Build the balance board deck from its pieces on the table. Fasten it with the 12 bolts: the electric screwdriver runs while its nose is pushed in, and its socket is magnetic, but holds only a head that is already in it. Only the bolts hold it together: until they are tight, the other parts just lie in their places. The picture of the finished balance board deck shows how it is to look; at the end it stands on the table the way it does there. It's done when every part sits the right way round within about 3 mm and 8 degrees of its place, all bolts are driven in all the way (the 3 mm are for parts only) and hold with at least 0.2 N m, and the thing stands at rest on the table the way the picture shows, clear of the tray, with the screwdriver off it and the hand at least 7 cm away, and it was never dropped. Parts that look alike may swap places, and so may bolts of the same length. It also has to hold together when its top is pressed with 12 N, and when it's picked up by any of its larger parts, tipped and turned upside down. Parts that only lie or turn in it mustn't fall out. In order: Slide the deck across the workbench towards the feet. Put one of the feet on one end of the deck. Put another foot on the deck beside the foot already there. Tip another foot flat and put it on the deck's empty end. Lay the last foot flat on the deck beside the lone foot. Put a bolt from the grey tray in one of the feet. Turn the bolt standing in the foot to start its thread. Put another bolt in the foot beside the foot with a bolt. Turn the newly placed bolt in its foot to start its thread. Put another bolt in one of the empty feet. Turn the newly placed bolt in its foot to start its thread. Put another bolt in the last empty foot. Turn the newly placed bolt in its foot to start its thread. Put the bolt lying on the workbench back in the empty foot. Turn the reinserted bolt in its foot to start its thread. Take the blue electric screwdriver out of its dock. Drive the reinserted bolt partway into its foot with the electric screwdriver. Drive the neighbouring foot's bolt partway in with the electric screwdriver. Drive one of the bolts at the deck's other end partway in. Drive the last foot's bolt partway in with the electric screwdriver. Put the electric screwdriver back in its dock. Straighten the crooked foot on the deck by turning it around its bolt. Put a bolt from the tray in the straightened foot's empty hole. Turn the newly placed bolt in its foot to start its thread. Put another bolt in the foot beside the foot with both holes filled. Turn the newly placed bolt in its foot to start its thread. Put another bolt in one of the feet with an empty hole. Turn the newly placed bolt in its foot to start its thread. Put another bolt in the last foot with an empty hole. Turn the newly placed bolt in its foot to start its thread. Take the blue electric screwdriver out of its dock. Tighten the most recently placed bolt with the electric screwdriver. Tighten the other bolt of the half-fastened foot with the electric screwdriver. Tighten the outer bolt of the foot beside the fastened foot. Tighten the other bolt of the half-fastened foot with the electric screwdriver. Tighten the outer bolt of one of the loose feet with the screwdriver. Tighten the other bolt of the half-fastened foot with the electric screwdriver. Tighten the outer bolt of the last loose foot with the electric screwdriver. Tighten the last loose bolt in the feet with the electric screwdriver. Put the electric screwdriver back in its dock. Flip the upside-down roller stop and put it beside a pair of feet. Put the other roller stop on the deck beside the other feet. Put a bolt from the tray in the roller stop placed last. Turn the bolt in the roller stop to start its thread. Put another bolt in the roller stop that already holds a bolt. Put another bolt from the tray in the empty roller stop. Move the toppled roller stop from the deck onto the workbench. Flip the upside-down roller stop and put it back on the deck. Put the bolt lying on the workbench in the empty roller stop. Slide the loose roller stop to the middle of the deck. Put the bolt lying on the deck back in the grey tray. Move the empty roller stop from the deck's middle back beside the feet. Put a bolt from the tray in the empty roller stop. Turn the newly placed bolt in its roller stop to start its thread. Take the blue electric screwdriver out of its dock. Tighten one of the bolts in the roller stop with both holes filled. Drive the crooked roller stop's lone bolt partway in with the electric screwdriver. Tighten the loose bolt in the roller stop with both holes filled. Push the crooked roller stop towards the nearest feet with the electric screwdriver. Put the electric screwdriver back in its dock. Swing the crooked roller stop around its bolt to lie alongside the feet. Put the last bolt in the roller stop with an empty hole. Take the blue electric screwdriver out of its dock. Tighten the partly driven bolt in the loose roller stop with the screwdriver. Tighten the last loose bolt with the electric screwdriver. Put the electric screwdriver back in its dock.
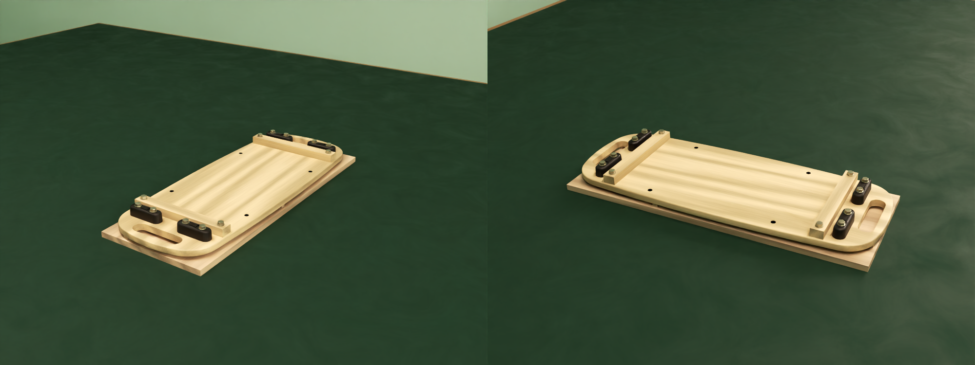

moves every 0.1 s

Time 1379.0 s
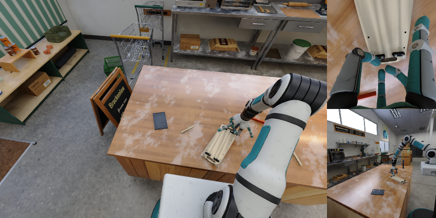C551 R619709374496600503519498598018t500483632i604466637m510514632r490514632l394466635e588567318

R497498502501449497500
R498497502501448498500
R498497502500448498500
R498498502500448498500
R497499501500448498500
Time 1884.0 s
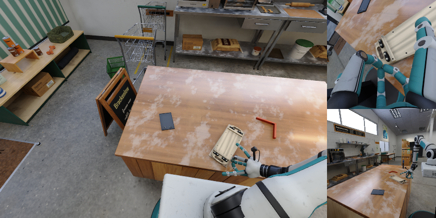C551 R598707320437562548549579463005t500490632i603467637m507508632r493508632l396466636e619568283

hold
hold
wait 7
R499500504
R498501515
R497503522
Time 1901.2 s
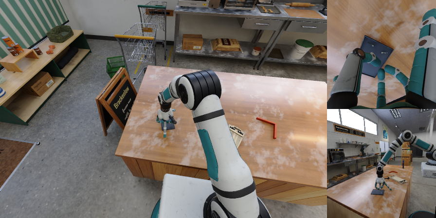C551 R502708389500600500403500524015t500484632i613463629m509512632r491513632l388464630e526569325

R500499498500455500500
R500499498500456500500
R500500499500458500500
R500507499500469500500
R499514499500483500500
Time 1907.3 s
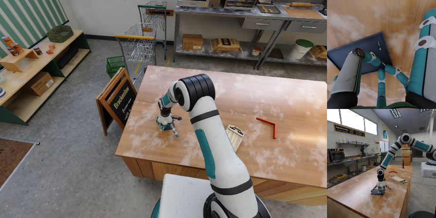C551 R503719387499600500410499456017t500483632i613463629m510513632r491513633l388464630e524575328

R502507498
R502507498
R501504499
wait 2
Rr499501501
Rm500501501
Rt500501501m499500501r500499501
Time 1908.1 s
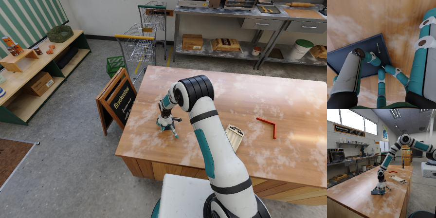C551 R503722386499600500410500457016t500483632i613463629m510513632r491513632l388464630e524577329

Rt500505501m497497501r502496501
Rt500505500
Rt500505499m497496500r502496500
Ri499500501m499498499r501499499
Rt500503498i496501503m499498498r502498498l502501502
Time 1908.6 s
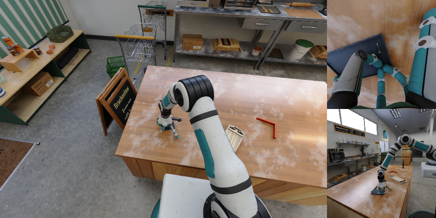C551 R503722386499600500410500457007t500489632i613463629m507510633r493509633l388464630e524577329

Ri494502505m498498498l505501504
Ri494502505l506502505
Ri494502505
R501496499i494502505l505502504
R501493498t500501500i494502505l506502504
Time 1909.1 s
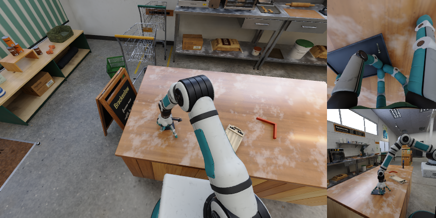C551 R503722386499600501410500457005t500490631i604466636m507509632r493508632l394465635e524577329

R500491498r503500499l505502504
R501491498i498501501l504501503
R501494499i501500499l504501503
Rr503499499l502501501
Ri499500501
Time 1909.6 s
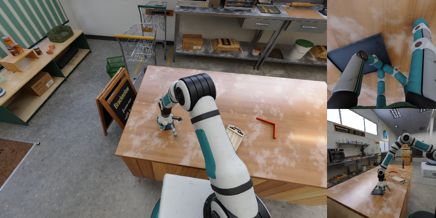C551 R503719386499600500410500457004t500491632i602467638m507509632r493508632l401468640e524574328

Rm497498499
Ri498501501m496498498l501500501
Ri501500499
Rr504500498
Ri499500500l501500500
Rl499500499
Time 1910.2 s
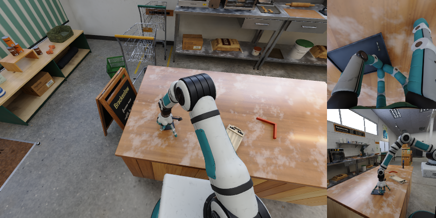C551 R503719386499600500410500457004t500491632i600468639m507509633r493507632l402468641e524574328

Ri497501502m496499498l499500499
Rl501500500
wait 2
Ri499500500
R500502499l499500500
R500505499
R500507499
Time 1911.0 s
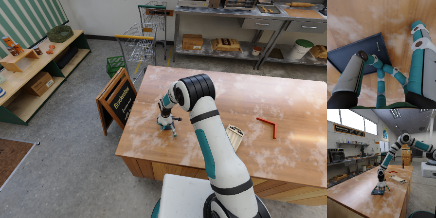C551 R503719386499600500410500457004t500491632i597468641m507509633r493507632l402468641e524575328

R501506499
hold
Rm497499498r503500499
Rm499500500r501500500
Rt500499500m500501500r500501500l500499500
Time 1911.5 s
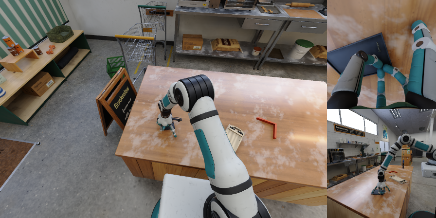C551 R503721387500600501410500457004t500491632i598468640m507509633r493507633l401468640e524576329

Rm501501500r499501500l500499500
Rt500498500l500499500
Rt500498500m501501500r499502500l501500500
Rt500496500m502503500r498503500
R501502498499500500500t500493500i505498497m504506500r496506500l496499497
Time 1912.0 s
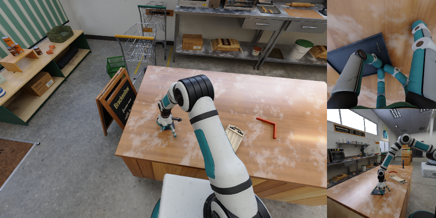C551 R503721387500600501410500457010t500487632i598468640m508511633r491510632l401467639e524576329

Rt500493501i509497494m503505500r497506500l491498494
Rl490497493
Ri509497493l490497492
Ri508497493l493498494
R501498499i506498495r499502501l496499496
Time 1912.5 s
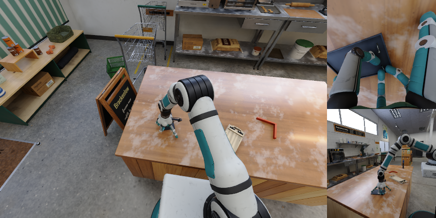C551 R503722386500600500410500457020t500481633i611464631m510515632r489514632l388464630e524577329

R501493498m501501501
R501488498
R501486498
R501488499
R500492500
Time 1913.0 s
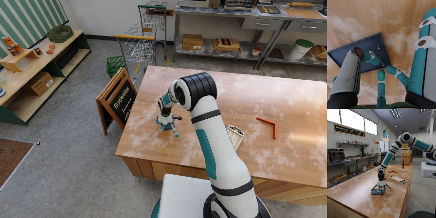C551 R503717386500600501410500457022t500481633i613463629m511515633r488516633l387464629e525573327

hold
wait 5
Rt500501500m499499500r501499500
R500496502t500501499m499499499r501499499l500500501
R498494505t500506496i498501502m496495496r504495497l503501503
R498495504t500511492i495502504m494491493r506491493l506502505
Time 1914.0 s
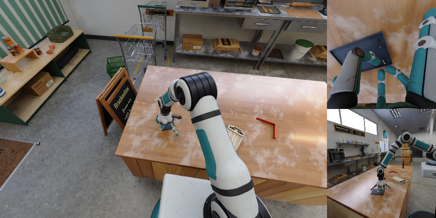C551 R502715387500600500410500457019t500483631i613463629m510514632r490514632l387463629e525573327

Rt500513490i493503506m493489491r507490491l508502507
R501498499t500509495i494502505m495493495r505493495l507502505
Rt500492507i505498496m503506505r498505505l496498497
Rl493498494
hold
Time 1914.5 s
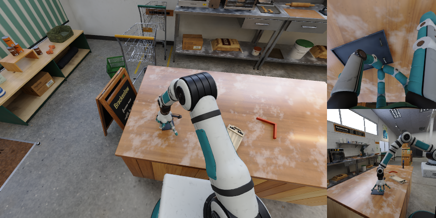C551 R502715388500600500410500457010t500487630i611464631m508510630r492511631l395466636e525573327

hold
hold
hold
Rl496499497
hold
Rl496499496
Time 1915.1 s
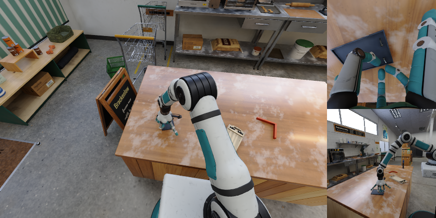C551 R502715388500600500410500457016t500483632i612463630m510513632r491513632l390465632e525573327

Rl497499497
hold
hold
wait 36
R501501498500502501500
R501507496499511503500
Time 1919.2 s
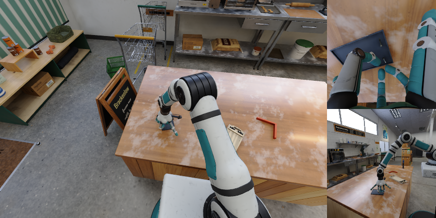C551 R502715387499600500408499460016t500483632i612463630m510513632r491513632l387464629e525573327

R501513494498518504500
R501513495499515503500
R501509498500507502500
R501507499500502501500
R501506499
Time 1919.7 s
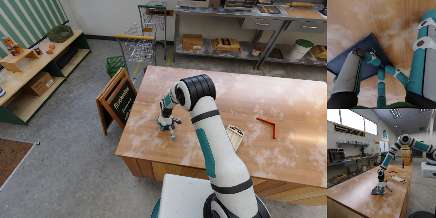C551 R502722386495600499403495477016t500483632i612463630m510513632r491513632l387464629e525576329

hold
hold
Rr499501501
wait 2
Rt500502500i501500499m499499500r500499501
Rt500504501m497496501r502497501
hold
Rt500505500m497496500r503496500
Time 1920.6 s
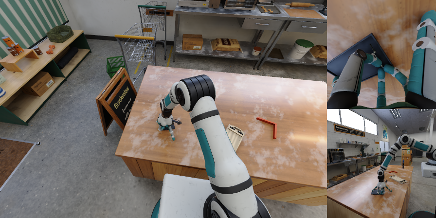C551 R502722386495600499403495476010t500487633i611464631m508511633r492511633l387464629e525577329

Rt500502499m499499498r501499499l501500500
R500496499t500502498i499500501m499499497r502498498l505501504
R500492499t500502498i497501503m498498498r502498498l506502505
R501490499t500502499i496502504
R501492498i496502504l505502504
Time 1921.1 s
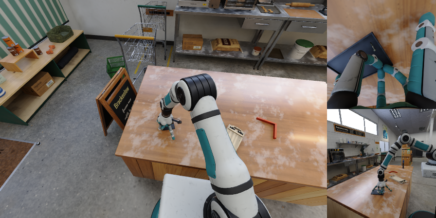C551 R502720386495600499403495476005t500490631i609465633m507509632r493508632l392465634e525575329

R501495499i496501503l506502504
Rl506502504
Rl505501503
Ri497501502l503501502
Ri497501502l502501502
Ri496501502l502501502
R502494499i497501502
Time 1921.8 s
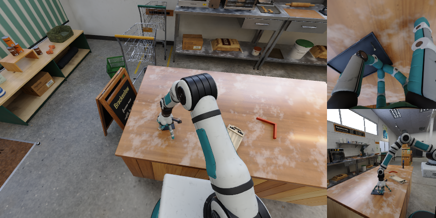C551 R502719386495600499403495476004t500491631i601467638m507508632r493508632l400468639e526575328

R505485498i497501502r502500499l501500501
R511476498500501500500t500500501i499500501l499499500
R520471498i501500500m498500499l498499499
R531473499499504498500i502500499
R541482499497510496500l497499498
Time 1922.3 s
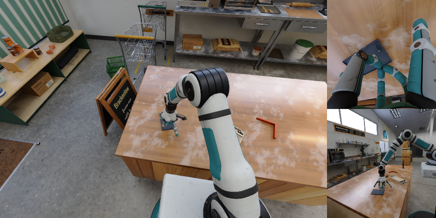C551 R511707386496600499402496479005t500491632i601467639m507508632r493508632l400467639e531565324

R546491499496514495500i503499498l498499498
R549496500496516494500i502499498l498499498
R550498501496517493500i502499498l498499498
R551499501497518493500i502499498l499500499
R552499501497517492500i501500499
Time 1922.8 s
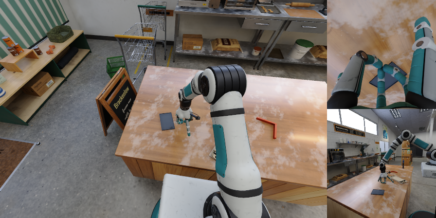C551 R537705386505600492401506509005t500491632i603466637m507508632r493508632l397466637e542565326

R552500501497517491500
R552500502496516489500
R551500501495514487500
R551499501494511485500
R551499501493510482500
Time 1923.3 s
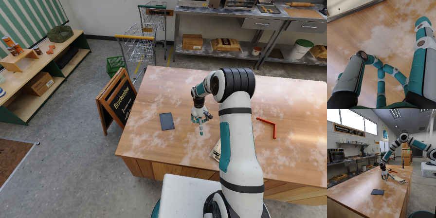C551 R565705387522596480410528535005t500491632i603467637m507509632r493508632l397467637e551570330

R552500502492509480500
R552501502492508480500
R552500502492507479500r502501500
R552500502492507478500
R551502501493506480500m499499499r501500499
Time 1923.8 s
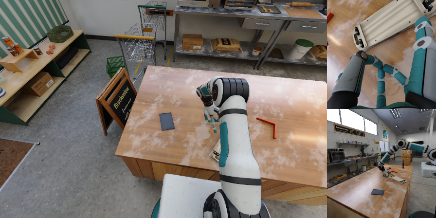C551 R594705388549578461433563541005t500491632i603467637m507509632r493509632l397467637e557587337

R549502500495504483500
R543502500497502488500
R535502500499501494500
R526501500
R517500499
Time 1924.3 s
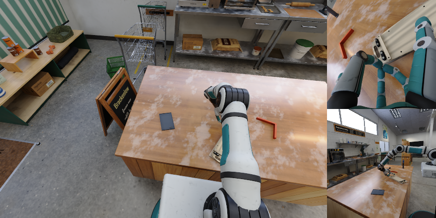C551 R615706388560566454448575540005t500491632i603467637m507508632r493509632l397467637e565598340

R510500499
hold
hold
hold
hold
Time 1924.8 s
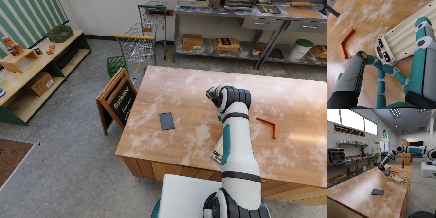C551 R618706388560566455448575540005t500491632i603467637m507508632r493509632l397467637e566599339

hold
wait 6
R501499496499500499500
R502501486498500498500
R503503479498500497500
R503505481498500497500
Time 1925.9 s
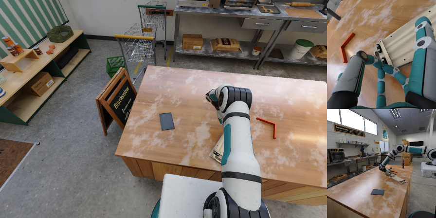C551 R618707383562563453450577538005t500491632i603467637m507508632r493509632l397467637e566597339

R501508487498500498500
R500511493
R500511498
hold
hold
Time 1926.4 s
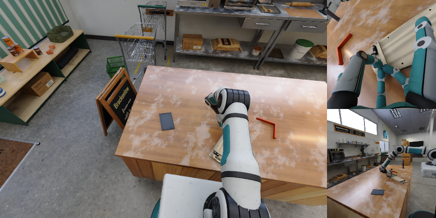C551 R618712380563561452451579537005t500491632i603467637m507508632r493509632l397467637e566600340

hold
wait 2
R500500499
R500501499
R500502499
R500502499
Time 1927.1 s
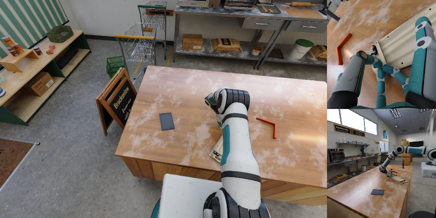C551 R618712380563561452451579537005t500491632i603467637m507508632r493509632l397467637e566601340

R500502499
R500502499
hold
R500500498
R500500498501500500500r501499500
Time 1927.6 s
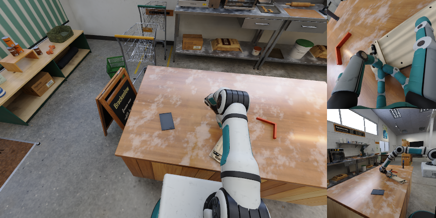C551 R618713380563561452451579537004t500491632i603467637m507508632r493509632l397467637e566601340

Rm499500500
hold
Rr501499500
Rl499500499
Rt500499500i504499497m499501500r500501500l496499497
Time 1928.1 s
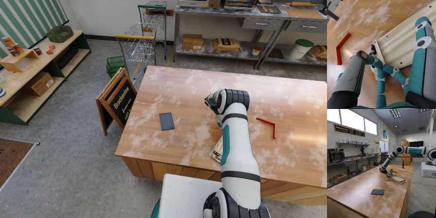C551 R618714380563562453451579538004t500491632i603467637m507508632r493508632l397467637e566601340

Rt500497500i507497494m501502500r499502500l492497494
Rt500496501i509497493m501503501r499503501l491497493
R500499500
hold
R499499500
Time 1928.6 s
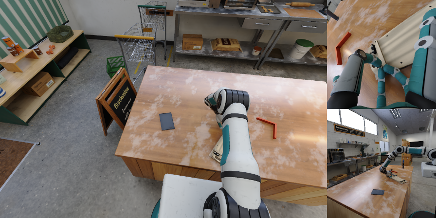C551 R618714380563562453451579538009t500487633i613463629m508510632r493510633l388464630e566601340

R499499500
R499499500
R499499500
Rt500498500m501502500r499501500
hold
